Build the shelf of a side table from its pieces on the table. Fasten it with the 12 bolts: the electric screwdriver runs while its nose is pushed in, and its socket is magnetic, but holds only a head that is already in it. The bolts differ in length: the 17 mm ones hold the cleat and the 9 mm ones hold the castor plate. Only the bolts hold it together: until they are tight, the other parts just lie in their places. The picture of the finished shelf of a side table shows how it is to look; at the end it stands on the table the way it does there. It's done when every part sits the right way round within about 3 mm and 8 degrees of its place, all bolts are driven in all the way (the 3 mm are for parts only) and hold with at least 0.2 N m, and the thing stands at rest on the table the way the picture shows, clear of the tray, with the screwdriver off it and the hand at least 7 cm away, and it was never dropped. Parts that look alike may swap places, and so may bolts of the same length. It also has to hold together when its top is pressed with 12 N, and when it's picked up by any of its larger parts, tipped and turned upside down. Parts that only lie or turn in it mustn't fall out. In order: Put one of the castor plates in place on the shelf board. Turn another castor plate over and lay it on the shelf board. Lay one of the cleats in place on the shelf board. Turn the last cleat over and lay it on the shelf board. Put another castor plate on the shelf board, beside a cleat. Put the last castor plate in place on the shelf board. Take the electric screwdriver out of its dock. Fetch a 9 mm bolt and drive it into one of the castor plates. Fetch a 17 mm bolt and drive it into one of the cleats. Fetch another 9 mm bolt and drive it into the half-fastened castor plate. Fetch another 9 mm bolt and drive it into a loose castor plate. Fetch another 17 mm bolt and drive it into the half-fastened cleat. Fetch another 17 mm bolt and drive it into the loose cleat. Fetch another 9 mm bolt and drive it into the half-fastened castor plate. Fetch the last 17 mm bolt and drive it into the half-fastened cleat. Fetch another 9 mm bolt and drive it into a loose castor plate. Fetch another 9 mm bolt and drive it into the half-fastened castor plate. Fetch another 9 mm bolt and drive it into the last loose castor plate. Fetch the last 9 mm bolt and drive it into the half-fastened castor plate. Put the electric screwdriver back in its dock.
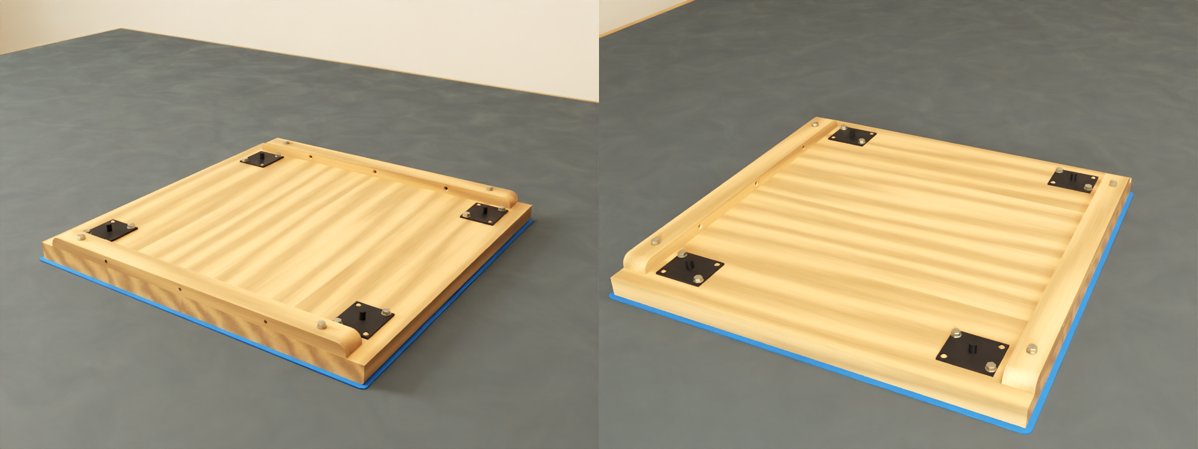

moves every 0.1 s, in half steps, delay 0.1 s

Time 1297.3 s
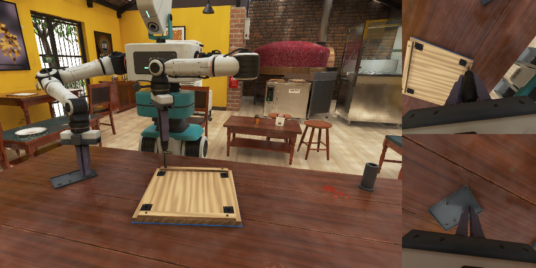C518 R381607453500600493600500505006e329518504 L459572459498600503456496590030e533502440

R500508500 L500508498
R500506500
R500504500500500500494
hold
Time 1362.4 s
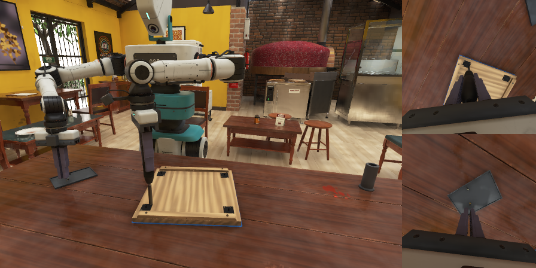C518 R368602439501600492600500509006e329516502 L457573401498600503457497590030e521503437

L500510502
hold
hold
L502510500
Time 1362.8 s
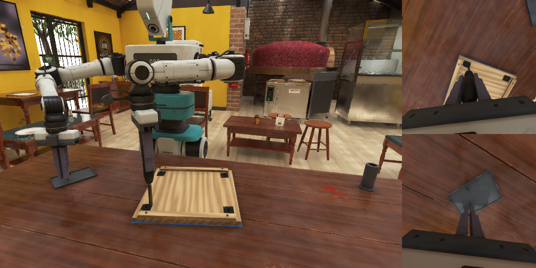C518 R368602440501600492600500509006e329516502 L457573401498600502456497590030e521503437

L500510500
L500510500
hold
L500510500
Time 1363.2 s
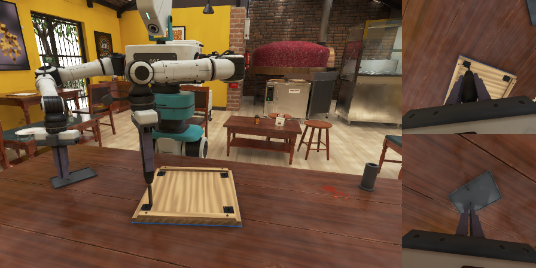C518 R368602440501600492600500509006e329516502 L457573401498600503457497590030e521503437

hold
hold
hold
hold
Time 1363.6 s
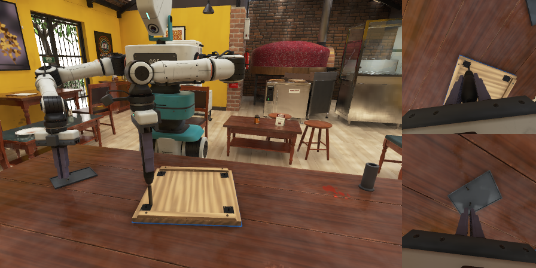C518 R368602440501600492600500509006e329516502 L457574401498600503457497590030e521503437

hold
L500510500
hold
L500510500
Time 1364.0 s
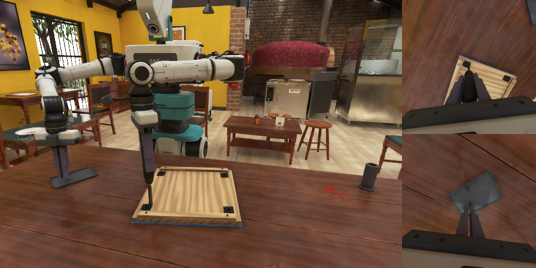C518 R368602440501600492600500509006e329516502 L457574401498600503456497590030e521503437

hold
hold
L500510500
L500510500500502500500
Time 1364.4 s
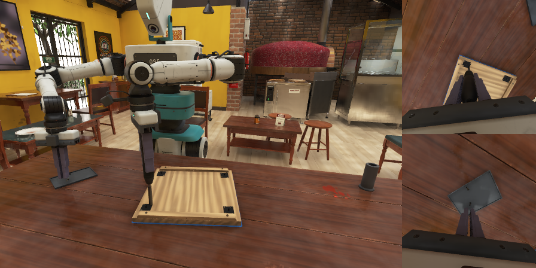C518 R368602440501600492600500509006e329516502 L457574400498600503455497589030e521503437

hold
L502510500
hold
L502512502
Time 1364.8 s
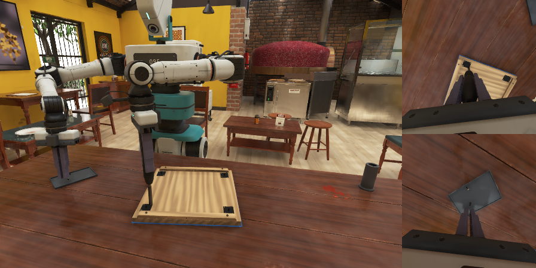C518 R368602440501600492600500509006e329516502 L457574400498600503457497590030e521503437

hold
hold
hold
hold
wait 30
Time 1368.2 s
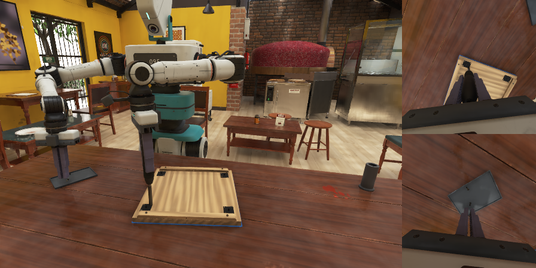C518 R368602440501600492600500509006e329516502 L457574401498600503457497590030e521503437

hold
hold
hold
hold
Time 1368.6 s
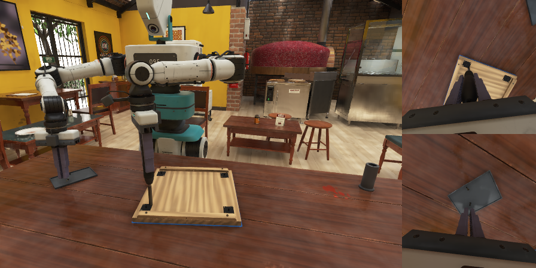C518 R368602440501600492600500509006e329516502 L457574401498600503457497590030e521503437

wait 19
R500504500 L500508500
R501508504500502500500 L500502500
R501514506 L501492504
R501516508500502500500 L503478508
R501516508 L507462517
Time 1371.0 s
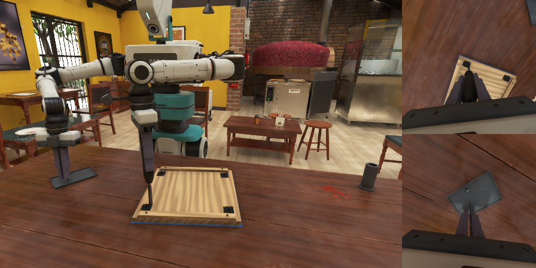C518 R368604440501600492600500508006e329516503 L457573401499600502457497590030e521503437

R501514506 L511444528
R500512502 L516442542
R500510498 L522444557
R500508498 L527444568
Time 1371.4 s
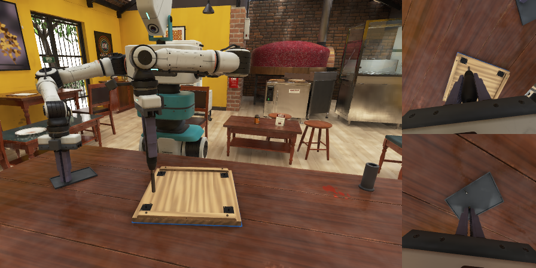C518 R368607441501600492600500507006e329518503 L459563407498600502457497590030e526498438

L529444572
R498504500500500500494 L529444570
L531444572
L530450566
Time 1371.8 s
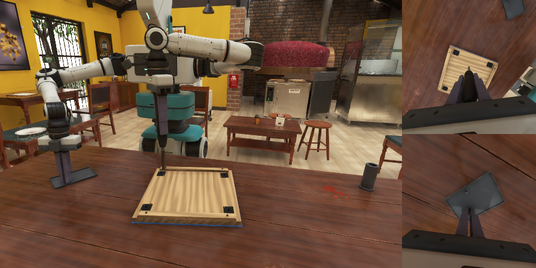C518 R368608441501600492600500507006e330518503 L465551422498600502457497590030e537493442

L524464555e529478515
R500504500 L516480544
L510496531
L503506518
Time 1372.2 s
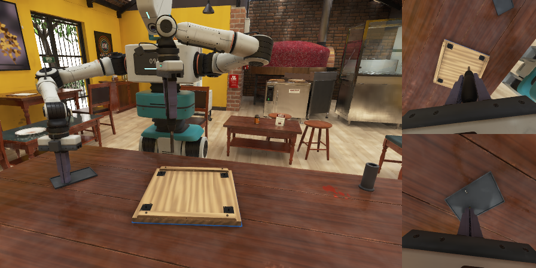C518 R368608441501600492600500507001e330518503 L471543435498600502457497590030e544489445

L499510508
L498510502
hold
hold
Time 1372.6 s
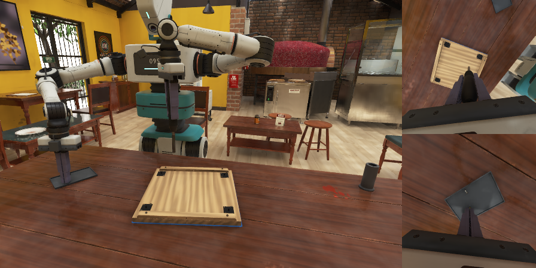C518 R368608441501600492600500507001e330518503 L471545437498600503457497590030e544490445

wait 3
L498500500
R500498500 L494504499
R502492502 L486510501
R510480500501504496500 L480516500
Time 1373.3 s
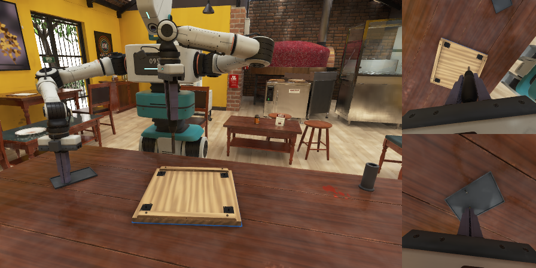C518 R368608441501600493600500507001e330518503 L471546437498600503457497590030e544491445

R518468499503510491500 L475520496
R538460497505518485500 L477520496
R562456495508526476500 L482516499
R581454498512536467500 L490508500
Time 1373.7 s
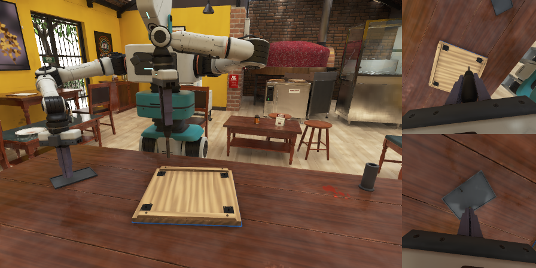C518 R373601441507600494600493499001e329516503 L466550437499600503457497590030e540492443

R593456499517542460500
R597458499521544458500
R597456495523544457500e512508486
R601458496527544459500
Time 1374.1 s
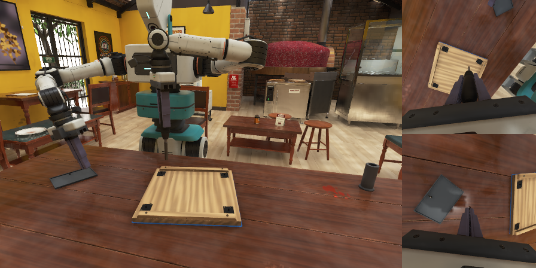C518 R394591441533594500589469467001e332518500 L465551437498600503457497590030e539493442

R603464498531542460500
R607478495536538461500
R606490491538536461500
R604506491540534462500
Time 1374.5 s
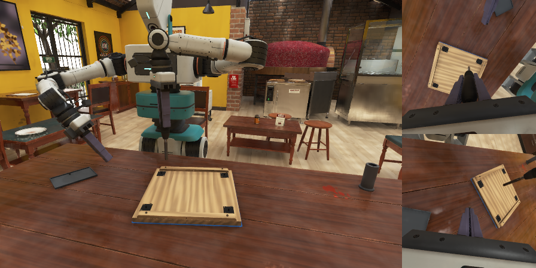C518 R419582439561579506561458433001e337522495 L465551437498600503457497590030e539493442

R602516492542532464500
R601518494545528466500
R599516494547526465500
R595516497543522470500
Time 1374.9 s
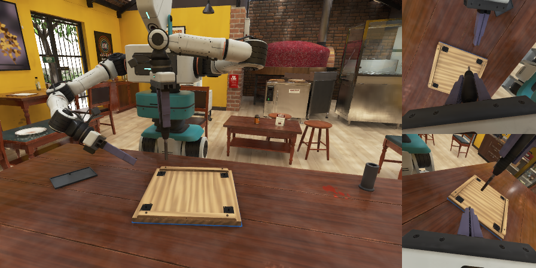C518 R442583436582556512532473409001e348535490 L465551437498600503457497590030e539493442

R589514500538516475500
R573512501527512483500
R555508502516508489500
R537504503507504495500
